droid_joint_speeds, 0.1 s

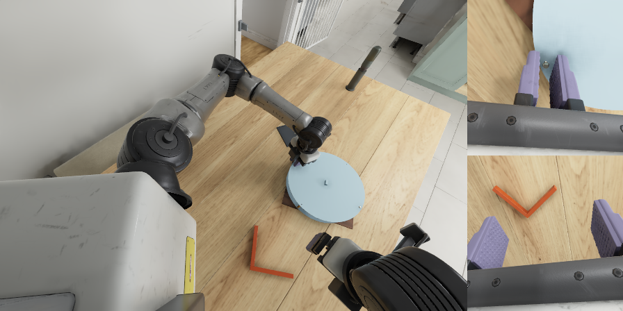R joints 85 14 -77 122 83 -99 67, 362 38 274, 13 11 -98, 64 -77 0, 94. L joints 52 67 -70 112 -109 81 -119, 433 370 68, 0 0 -100, 30 -95 0, 16. Torso joints 539. Base. Camera 165 66 671, 4 49 -87, 100 -8 0

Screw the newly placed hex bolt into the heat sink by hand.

[0.00, 0.00, 0.00, 0.00, 0.00, 0.00, 0.00, 0.00, -0.01, 0.00, 0.01, 0.00, -0.01, 0.01, 0.18, 0.84, 0.000, 0.000, 0.000, 0.00]
